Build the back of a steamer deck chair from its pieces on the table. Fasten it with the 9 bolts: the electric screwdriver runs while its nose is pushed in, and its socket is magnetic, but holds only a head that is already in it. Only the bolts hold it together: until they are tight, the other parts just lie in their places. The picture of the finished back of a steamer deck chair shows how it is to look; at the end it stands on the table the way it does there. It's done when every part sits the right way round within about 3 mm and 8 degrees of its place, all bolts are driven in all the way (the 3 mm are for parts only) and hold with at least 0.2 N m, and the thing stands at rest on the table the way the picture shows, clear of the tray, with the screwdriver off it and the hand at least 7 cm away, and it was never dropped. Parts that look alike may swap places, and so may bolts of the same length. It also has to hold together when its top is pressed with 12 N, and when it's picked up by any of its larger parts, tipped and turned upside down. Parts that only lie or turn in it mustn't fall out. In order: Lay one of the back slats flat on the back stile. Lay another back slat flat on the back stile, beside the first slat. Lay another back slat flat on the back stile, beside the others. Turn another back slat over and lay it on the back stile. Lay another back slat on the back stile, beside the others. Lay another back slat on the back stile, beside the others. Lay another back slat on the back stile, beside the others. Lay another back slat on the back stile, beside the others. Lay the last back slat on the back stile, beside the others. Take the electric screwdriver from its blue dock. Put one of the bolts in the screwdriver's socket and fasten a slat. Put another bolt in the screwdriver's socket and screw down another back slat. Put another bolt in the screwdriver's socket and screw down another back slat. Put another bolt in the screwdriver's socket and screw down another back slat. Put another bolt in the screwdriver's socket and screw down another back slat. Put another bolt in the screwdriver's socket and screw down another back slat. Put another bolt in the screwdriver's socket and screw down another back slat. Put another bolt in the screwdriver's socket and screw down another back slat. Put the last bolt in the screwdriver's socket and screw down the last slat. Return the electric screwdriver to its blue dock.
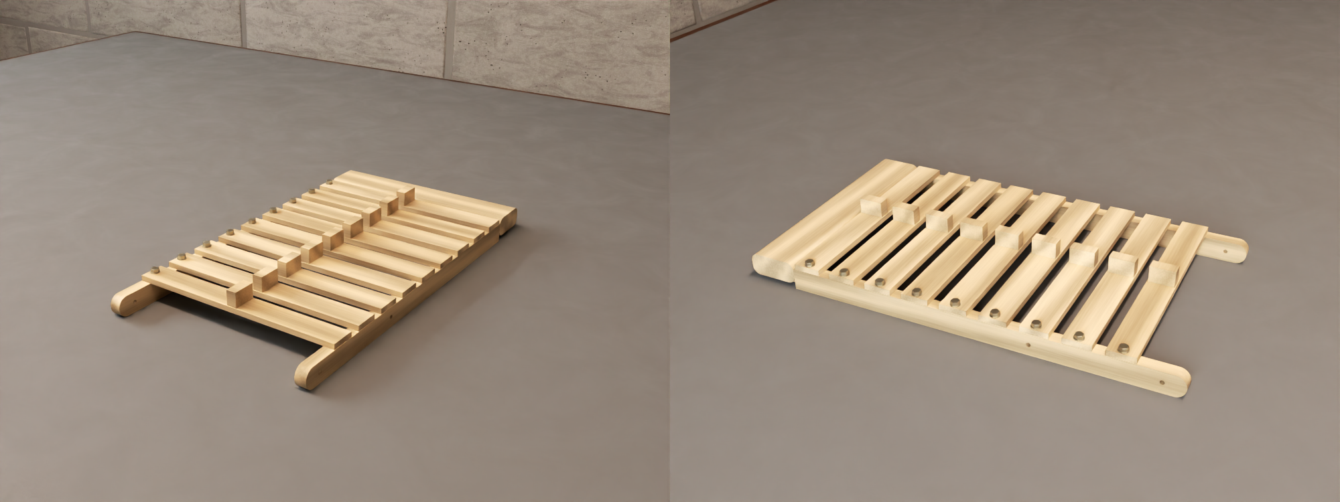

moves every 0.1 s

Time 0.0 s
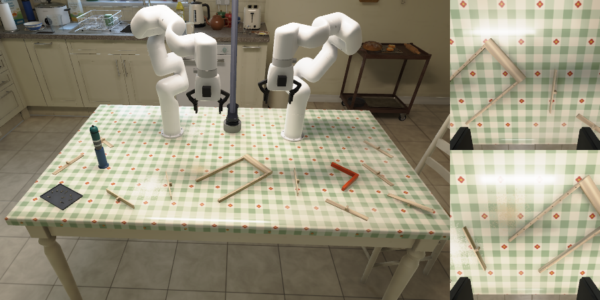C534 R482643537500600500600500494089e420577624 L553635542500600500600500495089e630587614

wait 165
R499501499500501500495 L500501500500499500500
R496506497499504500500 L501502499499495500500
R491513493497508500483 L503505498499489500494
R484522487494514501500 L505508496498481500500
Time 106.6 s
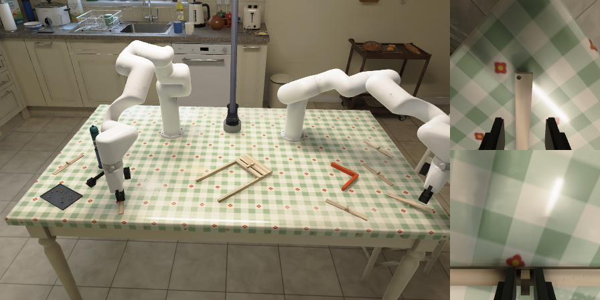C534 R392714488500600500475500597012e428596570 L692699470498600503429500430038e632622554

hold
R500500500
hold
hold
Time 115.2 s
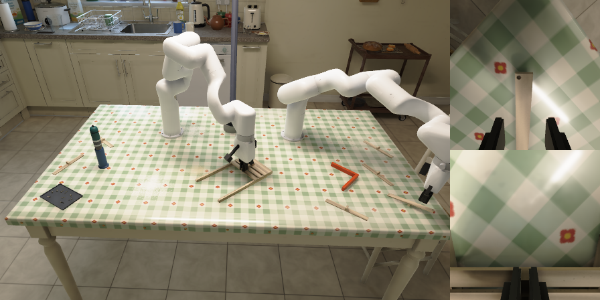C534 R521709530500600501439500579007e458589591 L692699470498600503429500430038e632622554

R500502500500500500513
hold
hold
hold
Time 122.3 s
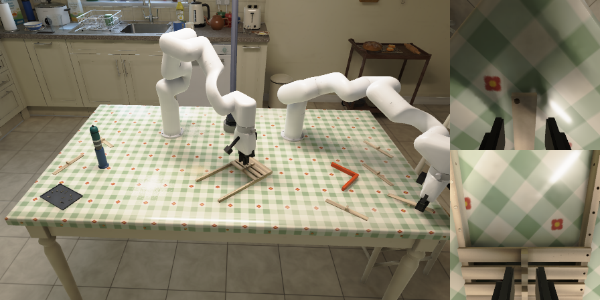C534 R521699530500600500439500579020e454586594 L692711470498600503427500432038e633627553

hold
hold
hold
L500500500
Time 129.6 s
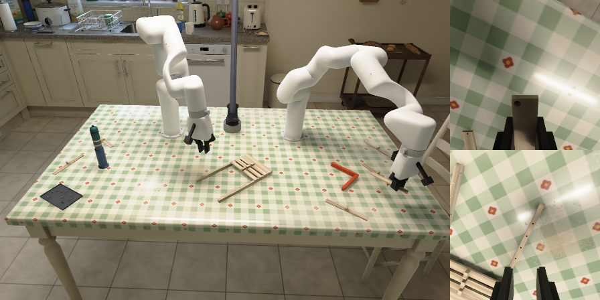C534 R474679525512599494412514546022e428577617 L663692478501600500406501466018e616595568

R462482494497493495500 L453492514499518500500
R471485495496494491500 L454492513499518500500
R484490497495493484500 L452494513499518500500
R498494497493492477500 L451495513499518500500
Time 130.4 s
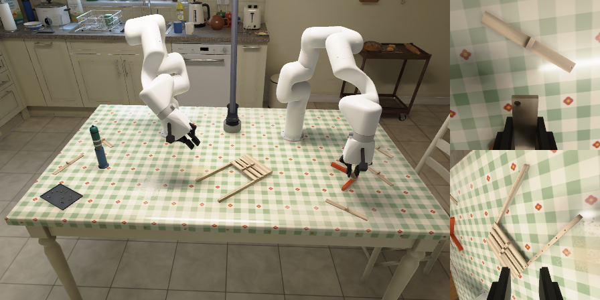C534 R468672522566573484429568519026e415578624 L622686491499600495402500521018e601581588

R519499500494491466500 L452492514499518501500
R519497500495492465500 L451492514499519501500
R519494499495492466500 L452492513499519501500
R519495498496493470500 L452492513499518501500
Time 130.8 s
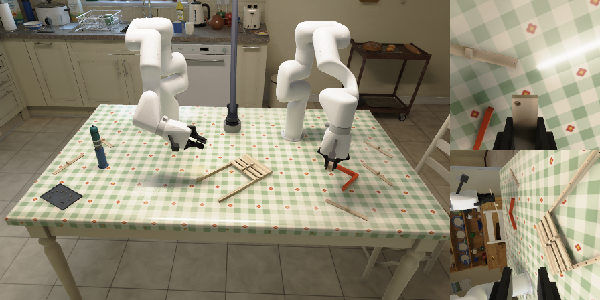C534 R476671523594533489468595505024e428578606 L602682497497600493412500547018e594578598

R520497498497494476500e555521446 L454492513499518501500
R522501499499496483500 L454491512499518501500
R523502500500497490500 L454490511499518501500
R520502500 L451491511499518502500
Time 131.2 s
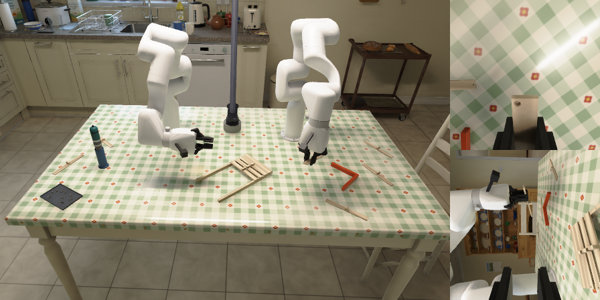C534 R485670521599508494492600500024e443584590 L582679503494600493428501569018e590577605

R516502501 L451492511499518502500
R509501500 L452494513500519502500
L452492513499519501500
L453491513499518502500
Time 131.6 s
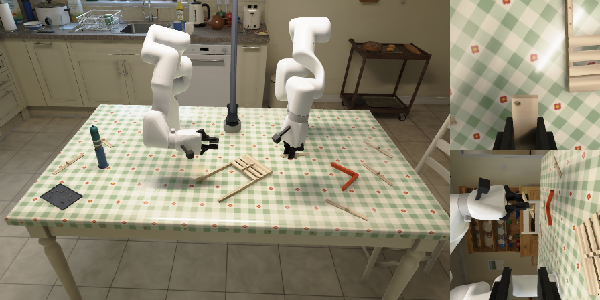C534 R489671521600507495493600500024e445585590 L561676509490599494449500586018e588577610

R500500501 L453491514499518504500
L460492512497516508500
L462491510495515514500
L468491508494512521500
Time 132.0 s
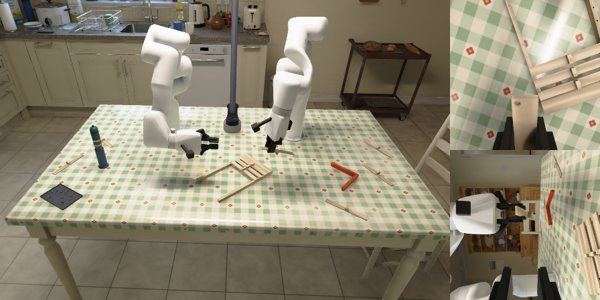C534 R489671521600507495493600500024e445585590 L543672514478597493472500596018e587577614

L473492506493510528500
L477492504493509532500
L479492503494508533500
L478491503495508534500
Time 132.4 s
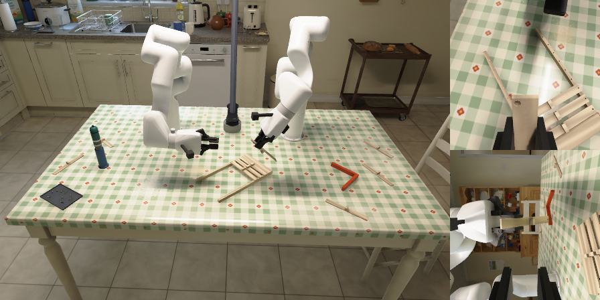C534 R489671521600507495493600500024e445585590 L532668517439578492486500599018e590577616

L477490503496508535500
L478490503497508535500
L479490503498508534500
L478491502499507531500
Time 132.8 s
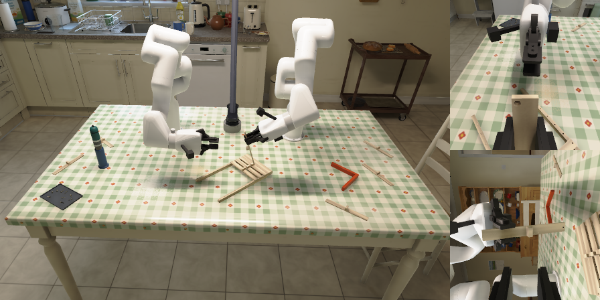C534 R489671521600507495493600500024e445585590 L521664519408540499499500600018e591577605

R500500500500500499500 L477492501500505526500
L476494501500504519500
L476497500500502510500
L479499500500501505500
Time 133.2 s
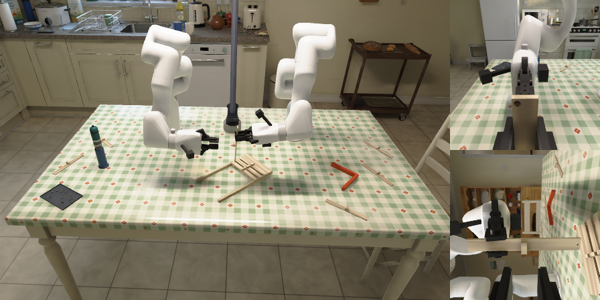C534 R489671522600506495494600500024e445585590 L511661520401513506506500600018e589579592

L485499500
L491501500
hold
hold
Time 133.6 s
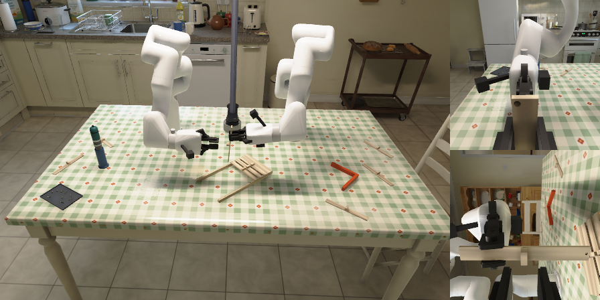C534 R489671521600506495494600500024e445585589 L506661520401511506506500600018e588580590

L501500500
hold
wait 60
R502500500
R509500499500500501500
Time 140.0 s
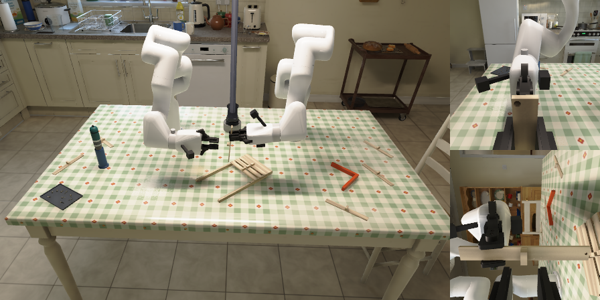C534 R490671521600506495494600500024e445585589 L507661520401512506506500600018e588580590

R516500499
R518500499
R517501500499501501500
R515500499
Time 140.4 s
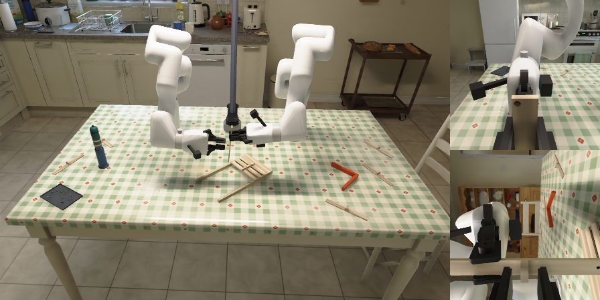C534 R497671521600507494492600499024e446585591 L507661520401512506506500600018e588580590

R512500500500500500494
R509501500
R506501500500500500476
hold
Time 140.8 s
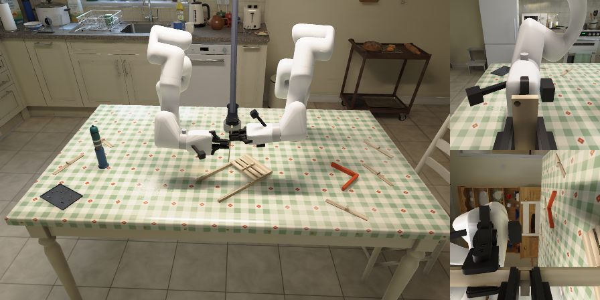C534 R500671521600507495493600500008e447585591 L507661520401512506506500600018e588580590

hold
R500500500
hold
hold
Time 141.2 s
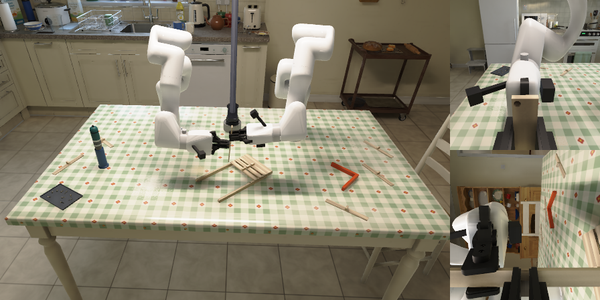C534 R501671521600507495493600500007e447585591 L507661520401512506506500600018e588580590

hold
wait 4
L500500500500500499518
hold
L500500500500500500500
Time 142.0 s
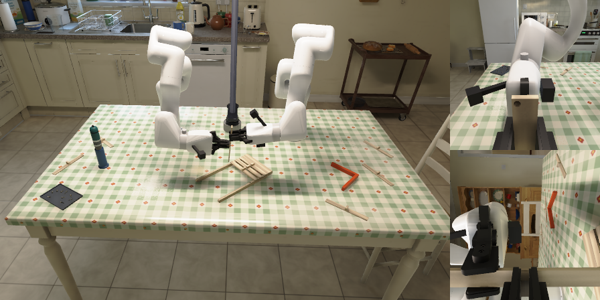C534 R500671521600507495493600500007e447585591 L507661520401512506506501600021e588579591

hold
hold
hold
hold
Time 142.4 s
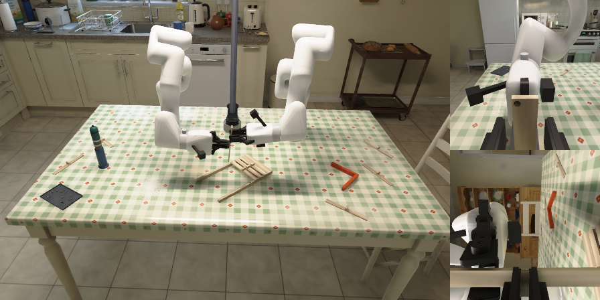C534 R500671521600507495493600500007e447585591 L507661520401512506506500600036e588579591

L505499500
L510499500
L517498499
L520498500
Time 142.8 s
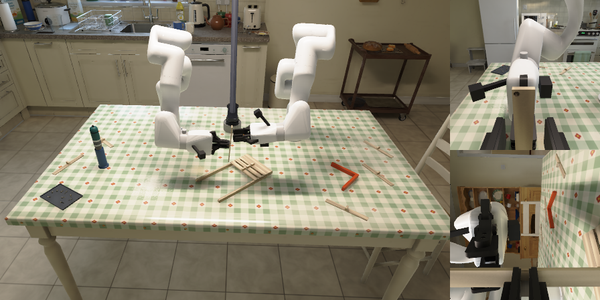C534 R501671521600507495493600500007e447585591 L512660520401512506506501600036e589579592

L521498498
L517498500
L510498500
hold
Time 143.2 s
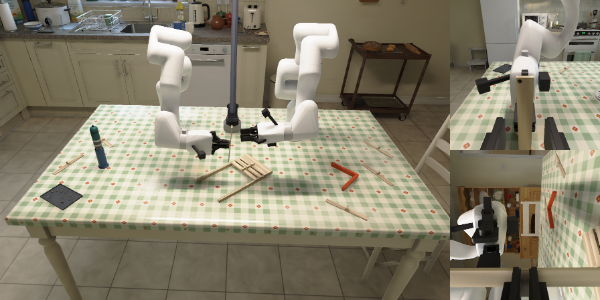C534 R500671521600507495493600500007e447585591 L518660520401512506506500600036e590579593

L499500500
L500500499
hold
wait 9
R500500500500500501500 L501500500500500499500
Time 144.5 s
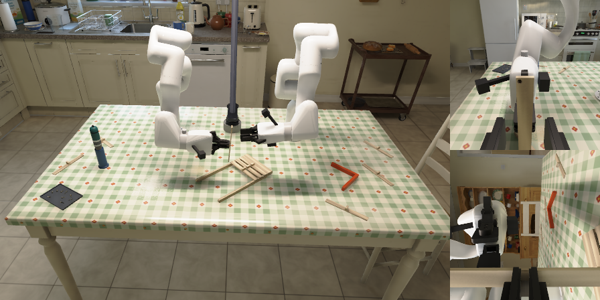C534 R501671521600507495493600500007e447585591 L518660520401512506506500600036e590579593

R500502500500501505500 L504501500500500495500
R501503500501503510500 L508501500499500489500
R501506501501505518500 L514502500499501480500
R501509502502506524500 L519503499498501473500
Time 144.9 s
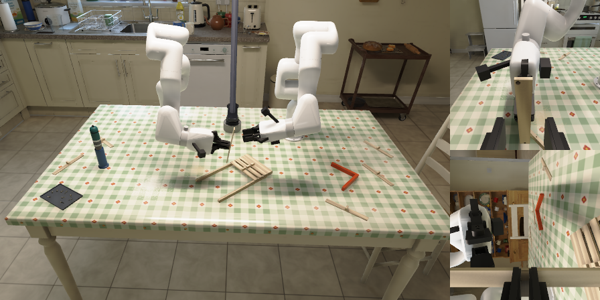C534 R501673521597521491479598502007e442581598 L521661520404528506506500600036e591577599

R501510502503507529500 L524502497498501468500
R500511503505508532500 L526503498498501465500
R500509502505509533500 L528502498498501463500
R500508501505509532500 L528502498498501464500
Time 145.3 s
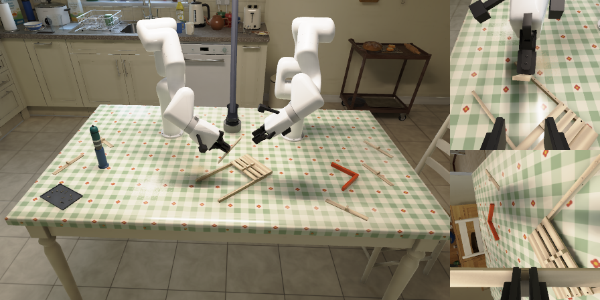C534 R500678522578561485441579513007e430577609 L532662519428570505508501600036e592577612

R501507500505508529500 L527501498498501466500
R501506500506507527500 L525502498498501468503
R502507502507507526500 L525503496499499471500
R502507503507507526500 L527505493500497475500
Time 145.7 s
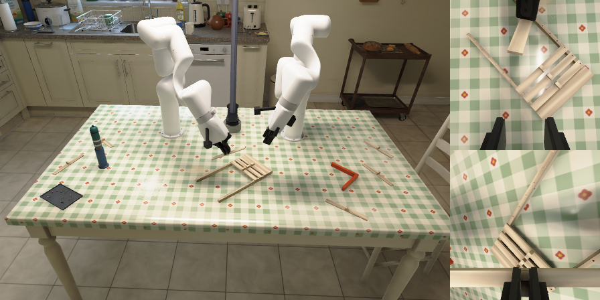C534 R501681522546587486417548527007e431577611 L543663517466594502508500600037e591577615

R503509504508510525500 L532508488500494479496
R504510503509514523500 L537512484500491485500
R510512504509519518500 L541516480501488491492
R519513504507524513500 L541518477501485495500
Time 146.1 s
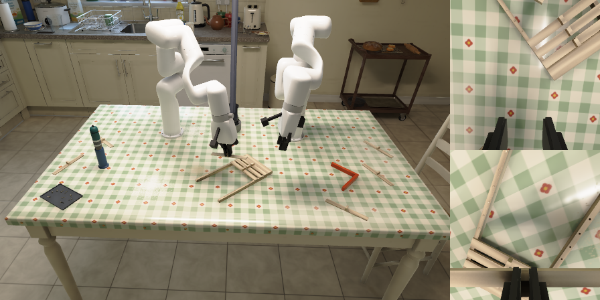C534 R503685524514599492414516549007e441579607 L558667510488599499496500600030e590577610

R523518505506526510500 L541519476501484497500
R525520505506524507500 L541518474500485497500
R521522504505519505500e533514493 L542519473500485497496
R514521502503512503500 L541519474500484498500
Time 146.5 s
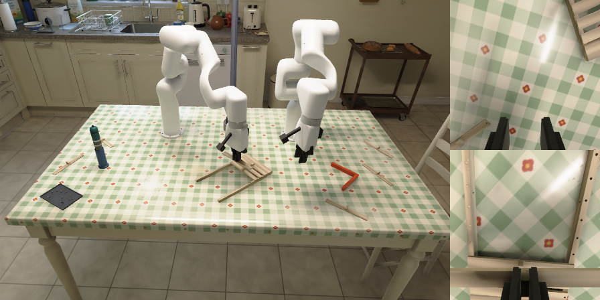C534 R513693525501600499435501576007e456584602 L576675499492600498473500596026e591577600

R507518501501506501500 L542518475500484498500
R502511500 L541518476501485498500
R500506501 L540518476501485498497
L543520474501484497500
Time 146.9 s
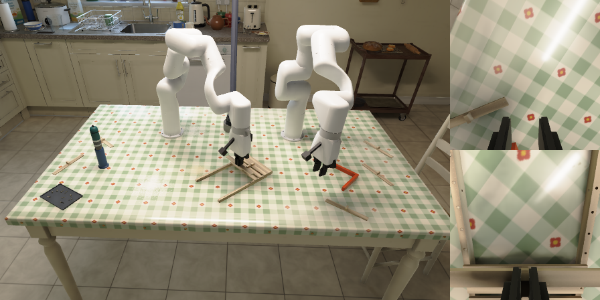C534 R515699526500600500439500579007e460586601 L594683488495600498451499587023e595581587

R500501500 L540518475501484497500
L541518475501484498500
L541518477501485498500
L534520479501487499500
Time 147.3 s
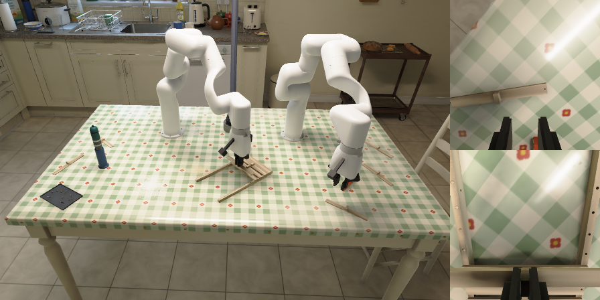C534 R515699526500600500439500579007e460587601 L611691477499600500432500573024e599587574

L524521483500490499500
L517522490500494499500
L508518494500497499500
L504514497
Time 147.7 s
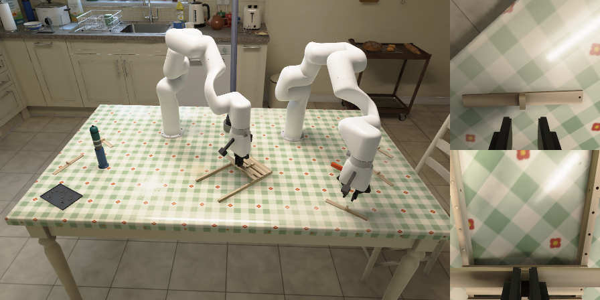C534 R515699526500600500439500579007e460587601 L619700472500600501425499566024e601593565

L501508499
hold
hold
hold
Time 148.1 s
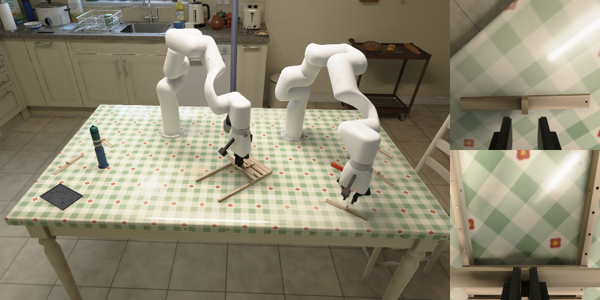C534 R515699526500600500439500579007e460587601 L619702471500600501424500565024e601593564

hold
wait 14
R500504500
R500512500501500500500
R500517500501500501500
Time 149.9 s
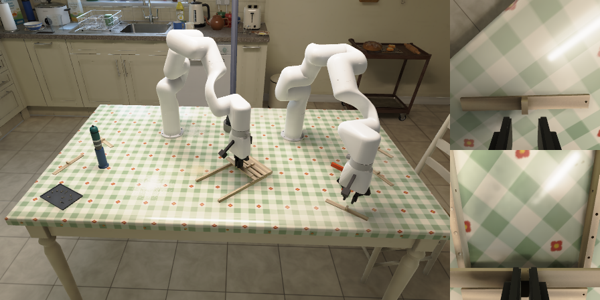C534 R515702526499600501439499579007e461587600 L619702471501600501424500565024e601593564

R500517500
R501514500
R499513500
R500508500
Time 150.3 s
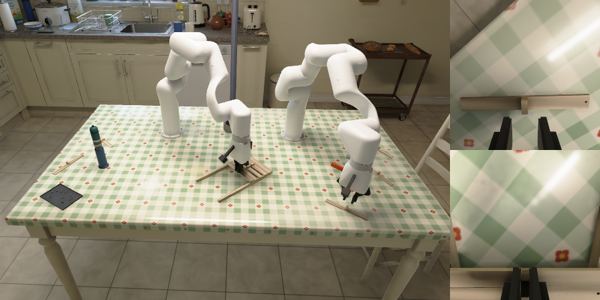C534 R515708526499600501439499579007e464590598 L619702471501600501424500565024e601593564

R500505500
R500503500
hold
hold
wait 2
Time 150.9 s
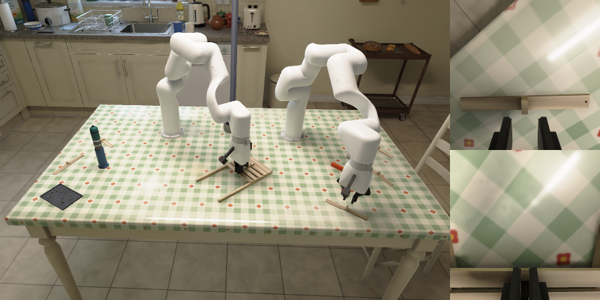C534 R515709526499600501439499579007e465590598 L619702471500600501424500565024e601593564

Re496499496
hold
hold
hold
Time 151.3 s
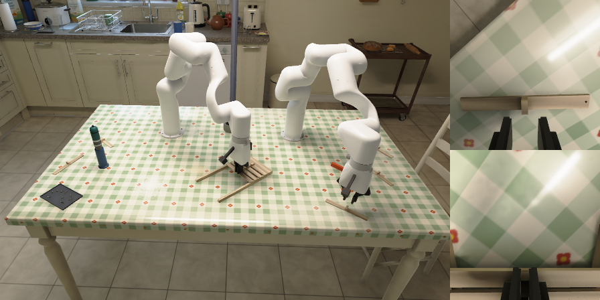C534 R515709526499600500439499579007e464590597 L619702471501600501424500565024e601593564

R500500500
hold
R500501500
R500502500500500500514
R500502500500500500513
hold
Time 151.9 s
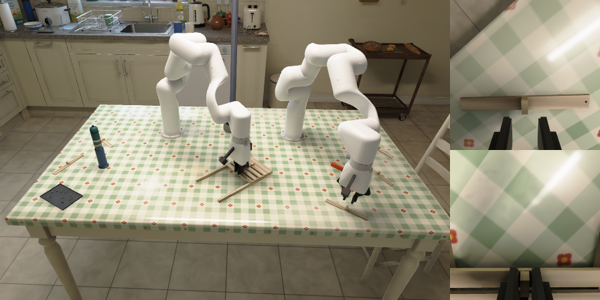C534 R515710526499600500439499579017e464590597 L619702471500600501424500565024e601593564

hold
hold
R500497500
R500493500
